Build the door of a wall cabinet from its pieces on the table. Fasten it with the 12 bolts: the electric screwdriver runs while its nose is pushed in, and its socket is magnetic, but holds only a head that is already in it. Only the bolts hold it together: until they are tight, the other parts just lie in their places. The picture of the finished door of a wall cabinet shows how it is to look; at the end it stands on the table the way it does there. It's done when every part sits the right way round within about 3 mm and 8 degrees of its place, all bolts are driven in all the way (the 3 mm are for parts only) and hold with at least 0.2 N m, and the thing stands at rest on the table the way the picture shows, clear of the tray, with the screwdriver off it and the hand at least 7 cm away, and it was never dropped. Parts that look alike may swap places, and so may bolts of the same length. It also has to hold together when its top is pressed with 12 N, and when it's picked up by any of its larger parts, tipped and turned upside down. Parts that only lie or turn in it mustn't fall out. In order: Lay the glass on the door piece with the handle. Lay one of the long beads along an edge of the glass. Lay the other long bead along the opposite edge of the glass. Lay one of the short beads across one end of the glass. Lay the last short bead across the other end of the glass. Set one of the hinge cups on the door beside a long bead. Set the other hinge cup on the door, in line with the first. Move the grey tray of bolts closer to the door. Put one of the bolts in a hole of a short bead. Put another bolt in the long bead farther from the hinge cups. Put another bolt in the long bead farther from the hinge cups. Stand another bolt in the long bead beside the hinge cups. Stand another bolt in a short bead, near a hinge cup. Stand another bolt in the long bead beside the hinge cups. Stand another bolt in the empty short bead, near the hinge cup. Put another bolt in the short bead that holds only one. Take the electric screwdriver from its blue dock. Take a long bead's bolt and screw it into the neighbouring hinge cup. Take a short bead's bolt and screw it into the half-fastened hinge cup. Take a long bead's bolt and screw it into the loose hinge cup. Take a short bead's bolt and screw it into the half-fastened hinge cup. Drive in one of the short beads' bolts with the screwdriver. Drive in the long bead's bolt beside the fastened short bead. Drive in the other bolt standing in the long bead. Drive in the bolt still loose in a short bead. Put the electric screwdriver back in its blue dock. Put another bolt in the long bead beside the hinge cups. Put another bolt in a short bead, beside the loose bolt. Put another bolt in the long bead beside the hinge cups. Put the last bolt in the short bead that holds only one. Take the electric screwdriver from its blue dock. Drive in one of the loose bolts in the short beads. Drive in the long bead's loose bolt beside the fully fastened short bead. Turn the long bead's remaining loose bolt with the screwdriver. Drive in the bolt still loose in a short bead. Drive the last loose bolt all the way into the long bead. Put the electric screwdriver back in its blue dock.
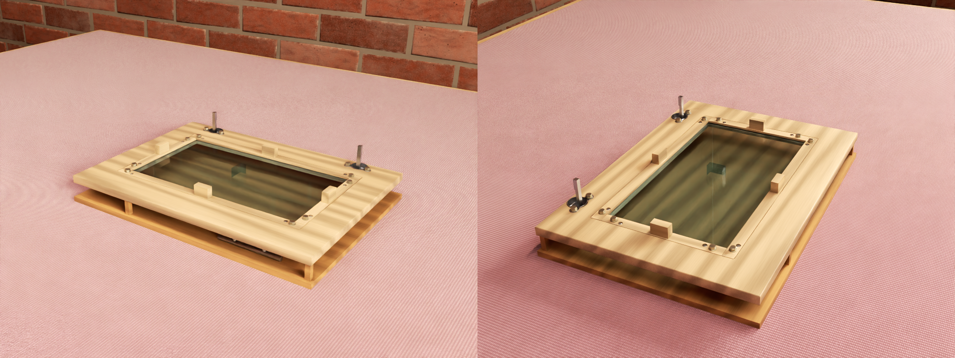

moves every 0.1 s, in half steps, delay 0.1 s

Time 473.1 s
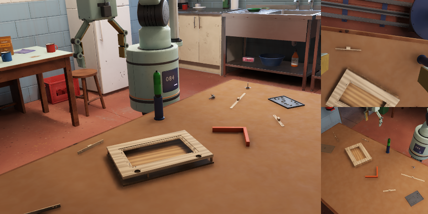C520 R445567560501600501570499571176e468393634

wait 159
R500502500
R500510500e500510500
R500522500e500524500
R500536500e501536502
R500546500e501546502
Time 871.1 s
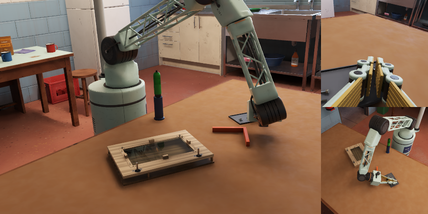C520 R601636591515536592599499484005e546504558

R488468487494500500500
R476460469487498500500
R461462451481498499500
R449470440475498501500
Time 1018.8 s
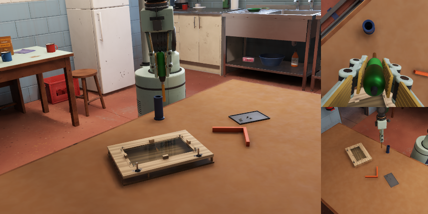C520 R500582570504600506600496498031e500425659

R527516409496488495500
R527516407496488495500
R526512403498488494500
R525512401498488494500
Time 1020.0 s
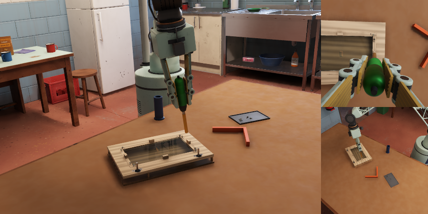C520 R515591511512599512596486525031e503456612

R522520412496488493500
R523518420496490495500
R515518446497494497500
R508514471497496497500
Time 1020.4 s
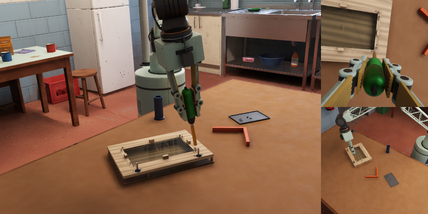C520 R520595494514598514593482533031e505472597

R503506489
hold
hold
hold
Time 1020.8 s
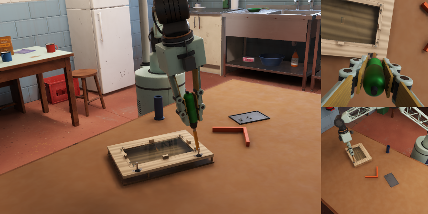C520 R520597491516598512592481534031e505476594

hold
hold
hold
hold
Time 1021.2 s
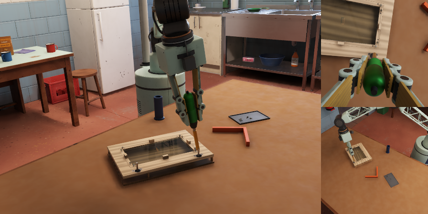C520 R520597491516598512592481534031e505476594

hold
hold
hold
hold
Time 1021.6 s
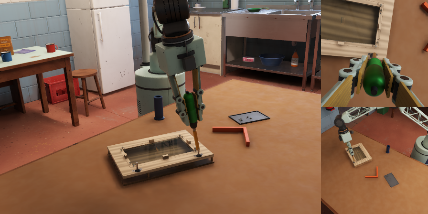C520 R520597491516598512592481534031e505476594

hold
hold
hold
hold
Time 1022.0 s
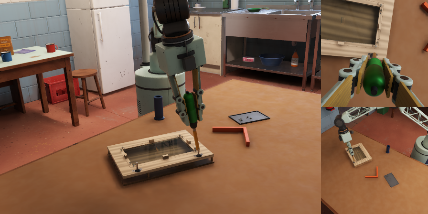C520 R520597491516598512592481534031e505476594

hold
hold
R501498502498500501500
R502494508494500502500
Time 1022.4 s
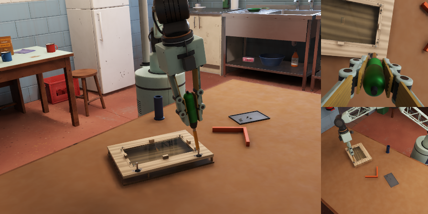C520 R520597491515598512592481534031e505475594

R505492517489500505500
R507490531480502510500
R512492542475502514500
R517490549471500515500
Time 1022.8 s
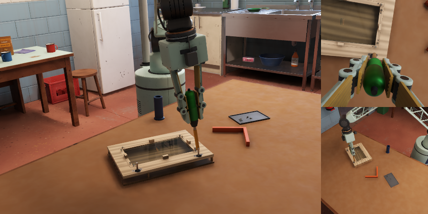C520 R522596496511599502593489535031e507467601

R518494549472500517500
R516498547473502516500
R516500541477500513500
R512502526486500508500
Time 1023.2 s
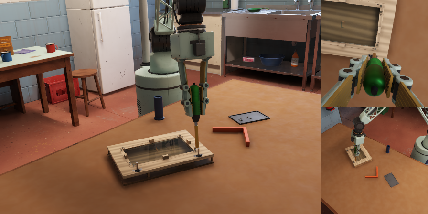C520 R525596506501598480594506534031e513449620

R508504512493500504500
R503504503501500502500
hold
hold
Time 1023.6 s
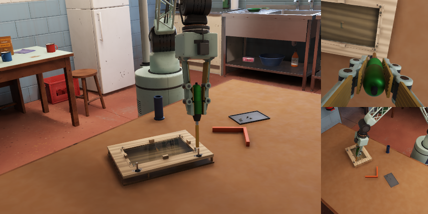C520 R526597508498597475593511534031e516445625

hold
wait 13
R499500502
R495502506
R493504510
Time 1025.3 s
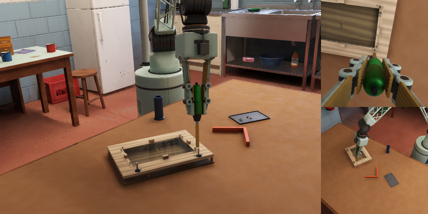C520 R526597508498597475593511534031e515445625

R493506512
R495506512
R497506505
R500504500
